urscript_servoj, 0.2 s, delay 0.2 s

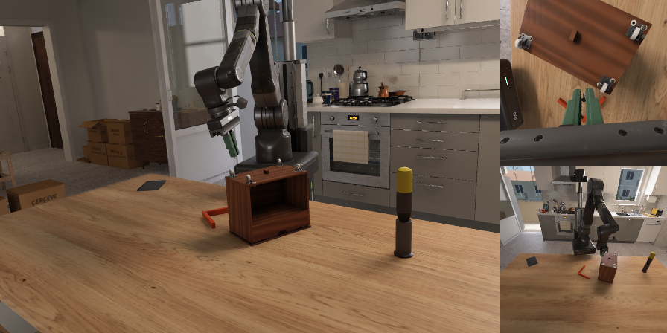R joints -10 30 91 12 69 96, 468 53 254, -19 17 -97, 98 0 -19, 6. Torso joints 495. Base. Camera 1569 683 503, -86 -45 -23, -45 89 -7
servoj([-0.1738, 0.5246, 1.5949, 0.2130, 1.1964, 1.6675])
rq_move(241)
set_torso([0.495])
set_base([0.000, 0.000, 0.0000])

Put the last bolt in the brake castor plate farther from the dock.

servoj([-0.3985, 0.6058, 1.4819, -0.0083, 1.1740, 1.7980])
rq_move(251)
